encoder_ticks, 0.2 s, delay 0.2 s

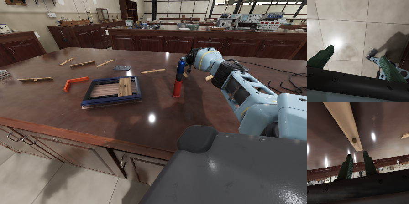R joints 117 68 -74 31 -102 40 6, 594 -863 53, 58 -50 -64, 65 76 0, 26. L joints 65 135 -60 133 110 -49 21, 246 525 8, 0 0 -100, 34 -94 0, 110. Torso joints 233. Base. Head -49 41. Camera 222 -64 380, 50 -57 -65, -75 -66 0
3381,2817,1212,2400,884,2507,2111,26,2783,3589,1365,3557,3301,1491,2291,110,233,0,0,2048,1494,2511

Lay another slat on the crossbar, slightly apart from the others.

3457,2928,1124,2610,851,2637,2232,42,2782,3588,1365,3557,3299,1492,2292,110,234,0,0,2048,1494,2511
